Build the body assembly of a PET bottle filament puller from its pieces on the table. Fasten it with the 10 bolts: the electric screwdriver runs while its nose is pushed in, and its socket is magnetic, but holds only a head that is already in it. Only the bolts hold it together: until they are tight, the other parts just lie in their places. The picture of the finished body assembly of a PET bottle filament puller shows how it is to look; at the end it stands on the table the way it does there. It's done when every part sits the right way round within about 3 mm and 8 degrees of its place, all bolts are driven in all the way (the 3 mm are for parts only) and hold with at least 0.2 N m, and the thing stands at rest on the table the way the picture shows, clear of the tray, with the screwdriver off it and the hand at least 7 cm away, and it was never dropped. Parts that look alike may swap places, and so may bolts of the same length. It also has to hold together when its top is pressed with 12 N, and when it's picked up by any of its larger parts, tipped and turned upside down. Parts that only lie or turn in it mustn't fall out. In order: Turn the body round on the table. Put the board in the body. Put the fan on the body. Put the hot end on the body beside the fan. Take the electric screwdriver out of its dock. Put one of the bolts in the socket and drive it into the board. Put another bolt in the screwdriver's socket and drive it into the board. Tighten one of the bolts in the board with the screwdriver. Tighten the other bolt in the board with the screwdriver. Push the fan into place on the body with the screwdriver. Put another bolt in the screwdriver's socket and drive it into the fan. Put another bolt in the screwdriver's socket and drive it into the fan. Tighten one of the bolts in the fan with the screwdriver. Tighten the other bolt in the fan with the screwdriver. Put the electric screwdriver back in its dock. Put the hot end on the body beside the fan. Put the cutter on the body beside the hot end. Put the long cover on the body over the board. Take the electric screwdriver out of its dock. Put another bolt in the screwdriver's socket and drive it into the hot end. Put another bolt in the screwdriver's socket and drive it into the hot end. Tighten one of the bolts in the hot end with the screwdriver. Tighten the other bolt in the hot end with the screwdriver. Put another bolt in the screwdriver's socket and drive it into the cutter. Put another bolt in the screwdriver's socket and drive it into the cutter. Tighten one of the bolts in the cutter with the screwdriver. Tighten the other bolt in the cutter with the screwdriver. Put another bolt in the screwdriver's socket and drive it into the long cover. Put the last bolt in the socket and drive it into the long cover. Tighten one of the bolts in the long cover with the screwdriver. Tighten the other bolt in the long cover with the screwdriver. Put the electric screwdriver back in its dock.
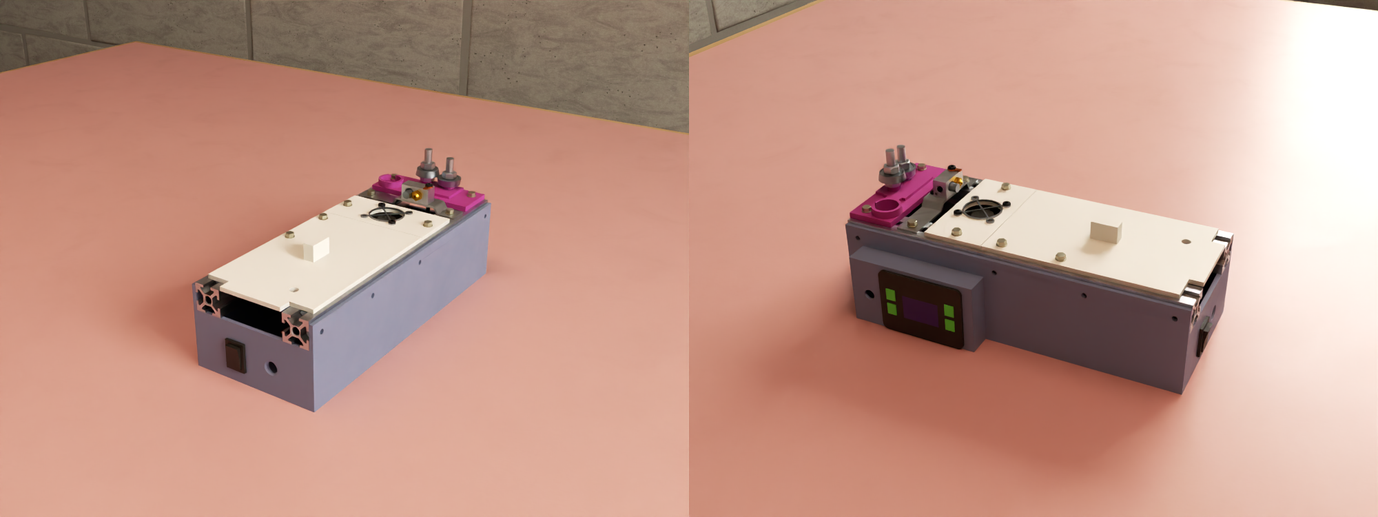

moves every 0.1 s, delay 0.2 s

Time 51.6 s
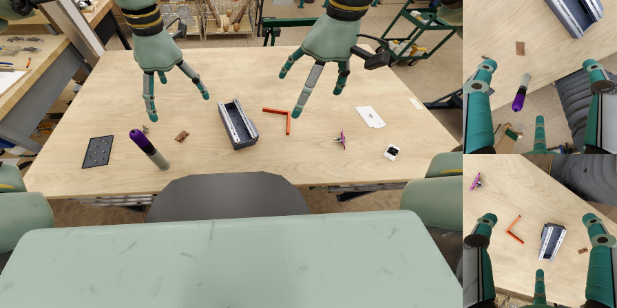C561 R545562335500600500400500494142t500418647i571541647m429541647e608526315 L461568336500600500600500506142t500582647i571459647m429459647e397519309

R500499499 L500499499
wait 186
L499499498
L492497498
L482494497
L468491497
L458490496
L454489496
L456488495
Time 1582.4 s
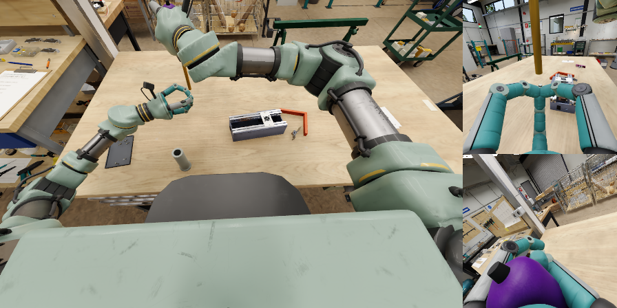C561 R453546374445503584538590521010t500500636i486492556m518488584e554553328 L464596359589498545540455420000t500508631i506497631m495497631e380601269

Ri528521464 Li497502498
Ri527520462
Ri528521464
Ri527520462 Li497501497
Ri528521464
Ri527520462
Ri528521464 Lt500497499i496502498
Ri527520462
Ri528521464 Li496502497m502502498
Ri527520462
Ri528521464
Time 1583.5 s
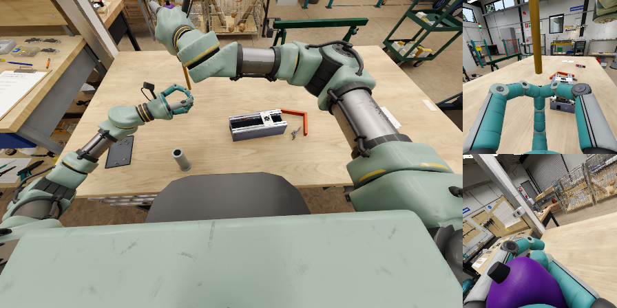C561 R453546374445503584538590522010t500500636i486492556m518488584e554553328 L464596359589498545540455420000t500507632i506496632m495496631e380601269

Ri527520462 Li496502497
Ri528521464
Ri527520462
Ri528521464 Li495501497
Ri527520462
Ri528521464
Ri527520462
Ri528521464
Ri527520462
Ri528521464
Ri527520462
Ri528521464
Ri527520462
Ri528521464 Li495500497
Ri527520462
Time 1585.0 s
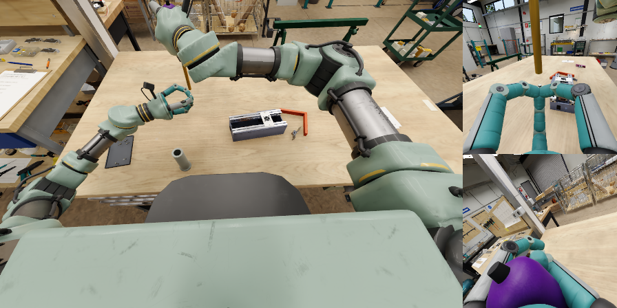C561 R453546374445503584538590522010t500500636i486492556m518488584e554553328 L464596359589498545540455420000t500507632i506496632m495496631e380601269

Ri528521464
Ri527520462
Ri528521464
Ri527520462
Rt500502499i528521464
Ri527520462
Ri528521464
Ri527520462
Ri528521464
Ri526521462
Ri528521464
Ri526521462
Ri528521464
Ri527521462
Ri528521464
Ri527520462
Ri528521464
Ri527520462
Ri528521464 Lt500499499
Ri527520462
Ri528521464
Ri527520462 Lt500498499m503503498
Ri528521464
Ri527520462
Rt499501499i528521464
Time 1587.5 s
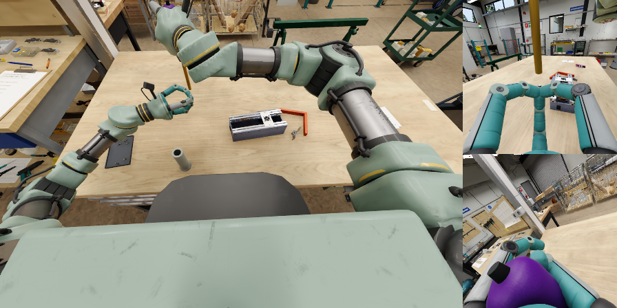C561 R453546374445503584538590522010t500500636i486492556m518488584e554553328 L464596359589498545540455420000t500507632i506496632m495496631e380601269

Ri527521462
Ri528521464
Ri526521462
Ri528521464
Ri527521462
Rt499502500
Ri528521464
Li495500498
Rt499503499i527520462
Ri528521464
Ri527520462 Lt500497498
Ri528521464
Ri527520462 Lm504503497
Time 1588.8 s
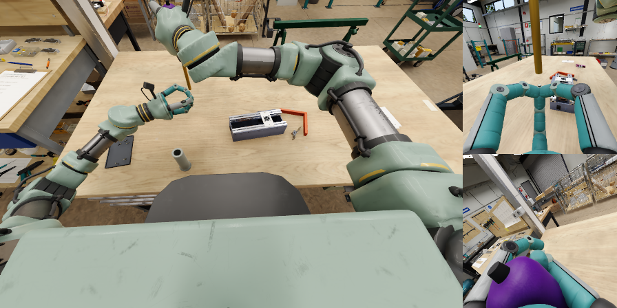C561 R453546374445503584538590522010t500499637i486492556m518488584e554553328 L464596359589498545540455420000t500507632i506496632m494496632e380601269

Rt499503498i528521464
Ri527520462
Ri528521464
Ri527520462
Ri528521464
Ri527520462
Ri528521464
Ri527520462
Ri528521464
Ri527520462
Ri528521464
Ri527520462
Ri528521464
Ri527521462
Ri528521464
Ri527521462
Ri528521464
Ri527521462
Ri528521464
Ri527521462
Ri528521464
Ri527520462
Ri528521464
Ri527520462
Ri528521464
Rt499502499i527520462
Ri528521464
Ri527521462
Ri528521464
Ri527521462
Ri528521464
Ri527521462
Rt499502500i528521464
Ri527520462
Ri528521464
Ri527520462
Ri528521464
Ri527520462
Ri528521464
Rt499503498i527521462
Ri528521464
Ri526521462
Ri528521464
Ri527521462
Ri528521464
Ri527520462
Ri528521464
Ri527520462
Ri528521464
Ri527520462
Ri528521464
Ri527521462
Ri528521464
Ri527521462
Ri528521464
Ri527521462
Ri528521464
Ri527521462
Ri528521464
Ri527520462
Ri528521464
Ri527520462
Ri528521464
Rt500502499i527520462
Ri528521464
Ri527521462
Ri528521464
Ri526521462
Ri528521464
Ri527521462
Ri528521464
Ri527520462
Ri528521464
Ri527520462
Ri528521464
Ri527520462
Ri528521464
Ri527520462
Ri528521464
Ri527521462
Ri528521464
Ri527521462
Ri528521464
Ri527521462
Ri528521464
Ri527521462
Ri528521464
Ri527520462
Ri528521464
Ri527520462
Ri528521464
Ri527520462
Ri528521464
Ri527521462
Ri528521464
Ri527521462
Ri528521464
Rt500501498i527521462
Ri528521464
Ri527520462
Ri528521464
Ri527520462
hold
Rt500502500i528521464
hold
Ri527521462
Ri528521464
Ri527521462
Rt499503500
Ri528521464
R502499498
R502502497i527520462
R502505497t499503498i528521464
R501507496i527520462
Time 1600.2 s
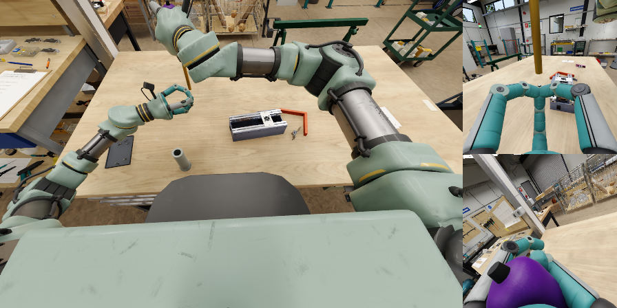C561 R453546374445503584538590522010t500499637i486492556m518488584e554553328 L464596359589498545540455420000t500507632i506496632m495496632e380601269

R501505497i528521464
Ri527520462
Ri528521464
Ri527520462
Ri528521464
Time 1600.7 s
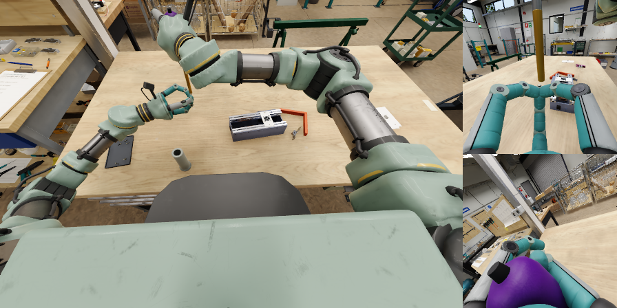C561 R453549373445503584538590522010t500500635i486492556m518488584e554555328 L464596359589498545540455420000t500507632i506496632m495496632e380601269

Ri527521462
Ri528521464
Ri527521462
Ri528521464
Ri527521462
Ri528521464
Ri527521462
Rt500502498i528521464
Ri527521462
Ri528521464
Ri527521462
Rt500501500
Ri528521464
hold
Ri527520462
Ri528521464
Ri527520462
hold
Ri528521464
hold
Ri527520462
Ri528521464
Rt499502499i527520462
hold
Ri528521464
hold
Ri527521462
Ri528521464
Rt499503499i527521462
hold
Ri528521464
hold
Ri527521462
Ri528521464
Ri527521462
Ri528521464
Ri527520462
Ri528521464
Ri527520462
hold
Ri528521464
hold
Ri527521462
Rt499502500i528521464
Ri527521462
Ri528521464
Ri527521462
Ri528521464
Ri527521462
Rt499503498i528521464
Ri527521462
Ri528521464
Ri527521462
Ri528521464
Ri527521462
Ri528521464
Ri527521462
Ri528521464
Ri527521462
Ri528521464
Ri527521462
Ri528521464
Ri527521462
Ri528521464
Ri527521462
Rt500502499i528521464
Ri527521462
Ri528521464
Ri527521462
Ri528521464
Ri527521462
Ri528521464
Ri527521462
Ri528521464
Ri527521462
Ri528521464
Ri527521462
Ri528521464
Ri527521462
Ri528521464
Ri527521462
Ri528521464
Ri527521462
Rt500502498i528521464
Ri527521462
Ri528521464
Ri527521462
hold
Ri528521464
hold
Rt500501500i527520462
Ri528521464
Ri527520462
hold
Ri528521464
hold
R501499499i527521462
R501500500i528521464
R501501500i527521462
R502501500t499502499
Ri528521464
hold
Ri527520462
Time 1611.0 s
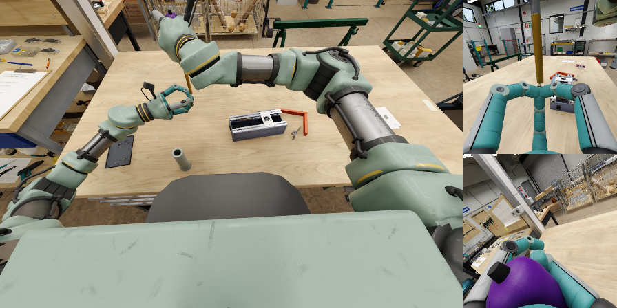C561 R453550374445503584538590522010t500499636i486492556m518488584e554556328 L464596359589498545540455420000t500507632i506496632m495496632e380601269

Rt499503500i528521464
Ri527520462
R501498499
Ri528521464
Rt499503498
Ri527520462
Ri528521464
Ri527521462
Ri528521464
Ri527521462
Ri528521464
Rt499502499i527521462
Ri528521464
Ri526521462
Ri528521464
Ri527521462
hold
Rt500501499i528521464
hold
Ri527521462
Ri528521464
Ri527521462
hold
Rt500502499i528521464
hold
Rt500503499i527520462
Ri528521464
Ri527520462
hold
Ri528521464
hold
Ri527520462
Ri528521464
Ri527520462
hold
Ri528521464
hold
Ri527521462
Ri528521464
Ri527521462
Ri528521464
Ri527521462
Ri528521464
Ri527521462
Rt500502498i528521464
Ri527521462
Ri528521464
Ri527521462
hold
Ri528521464
hold
Rt499502500i527520462
Ri528521464
Ri527520462
hold
Ri528521464
hold
Ri527521462
Ri528521464
Ri527521462
Ri528521464
Ri527521462
Ri528521464
Ri527521462
Ri528521464
Ri527521462
Ri528521464
Ri527520462
Ri528521464
Ri527520462
Rt499503499
Ri528521464
hold
Ri527521462
Ri528521464
Ri527521462
Ri528521464
R501499499i527521462
R501501499i528521464
R500503500i527521462
R500504500i528521464
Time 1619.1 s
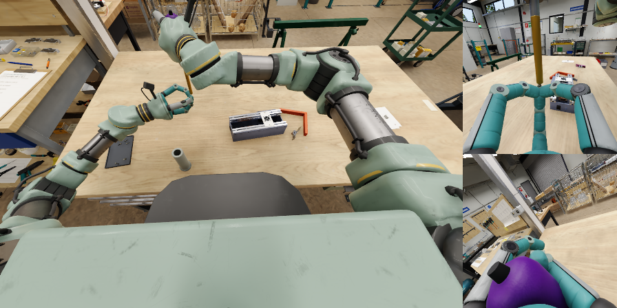C561 R453550374445503584538590522010t500500637i486492556m518488584e554556328 L464596359589498545540455420000t500507632i506496632m495496632e380601269

R501504501i527521462
R501504501i528521464
Ri527521462 Lm504503497
Ri528521464
R502501499i527521462
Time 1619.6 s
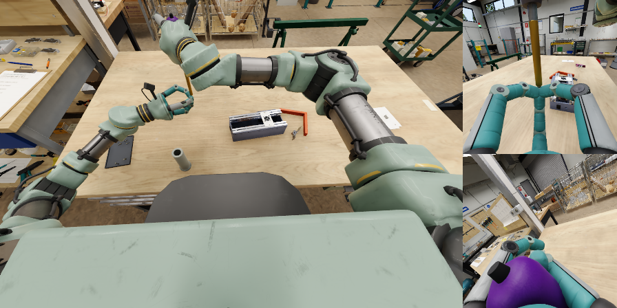C561 R452552375445504584539590521010t500500637i486492556m518488584e554557328 L464596359589498545540455420000t500506632i505495632m494496632e380601269

R502502499i528521464
Ri527521462
Ri528521464 Li496502497
R501502499i527520462 Lt500496497i495503496m506504496
R501503500i528521464 Lm507505496
Ri527520462 Lt500495496i494504495m508505495
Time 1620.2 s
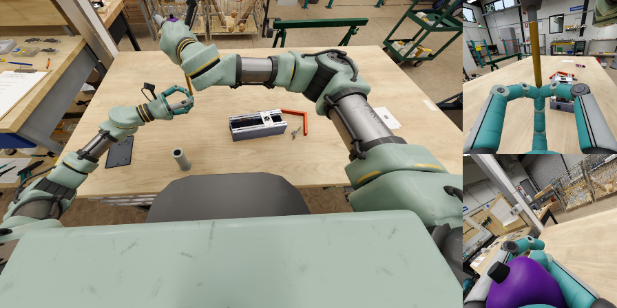C561 R452552375445505584539590520010t500500637i486492556m518488584e554557328 L464596359589498545540455420000t500506632i504495632m493495632e380601269

R502502499
Ri528521464
R502502499
Rt499502498i527520462
Ri528521464
Ri527520462
Li494504494
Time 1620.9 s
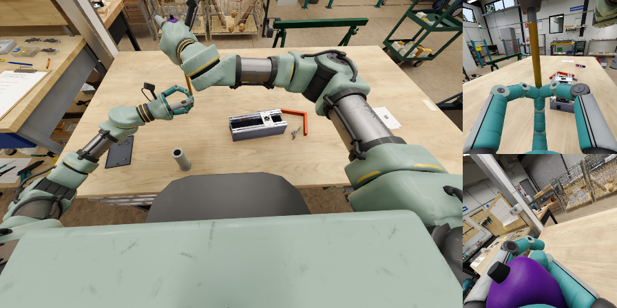C561 R452553375446505584539590520010t500499637i486492556m518488584e554557328 L464596359589498545540455420000t500506632i504494633m493495632e380601269

Ri528521464
hold
Rt499502500
Ri527520462
Ri528521464
Ri527520462
hold
Ri528521464
hold
R502502499i527520462
Ri528521464
Ri527520462
hold
Ri528521464 Lm508504495
hold
Ri527520462 Li494505494
Ri528521464
R502499498i527520462
R502495497
R502490497i528521464
R502487497
R501484498i527520462 Lm508504496
R501483498i528521464 Lt500497498i497503497m505503497
R501487498i527520462
